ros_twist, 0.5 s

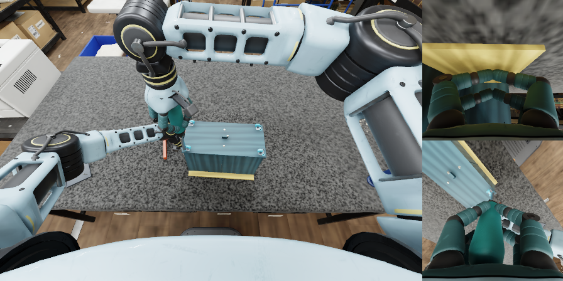R 387 91 1100, 5 0 -100, -70 71 -4, 5, tips 23 -11 128, 19 11 128, -19 4 126, -19 -8 127. L 463 20 773, -4 -66 -75, 100 -6 0, 0, tips 19 6 106, 19 -6 106, -19 -6 108, -19 6 108. Base. Head 0 58. Camera 120 1 1437, 53 0 -85, 0 -100 0

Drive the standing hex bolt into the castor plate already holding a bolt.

right_twist: {linear: {x: 0.005, y: -0.020, z: 0.068}, angular: {x: 0.00, y: 0.00, z: 0.00}}
right_gripper: {position: 0.000}
right_thumb: {thumb_x: 0.000, thumb_y: 0.000, thumb_z: 0.000}
right_index: {index_x: 0.000, index_y: 0.000, index_z: 0.000}
right_middle: {middle_x: 0.000, middle_y: 0.000, middle_z: 0.000}
right_ring: {ring_x: 0.000, ring_y: 0.000, ring_z: 0.000}
left_twist: {linear: {x: 0.000, y: 0.000, z: 0.000}, angular: {x: 0.00, y: 0.00, z: 0.00}}
left_gripper: {position: 0.000}
left_thumb: {thumb_x: 0.000, thumb_y: 0.000, thumb_z: 0.000}
left_index: {index_x: 0.000, index_y: 0.000, index_z: 0.000}
left_middle: {middle_x: 0.000, middle_y: 0.000, middle_z: 0.000}
left_ring: {ring_x: 0.000, ring_y: 0.000, ring_z: 0.000}
cmd_vel: {linear: {x: 0.000, y: 0.000}, angular: {z: 0.000}}
head: {pan: 0.00, tilt: 0.00}
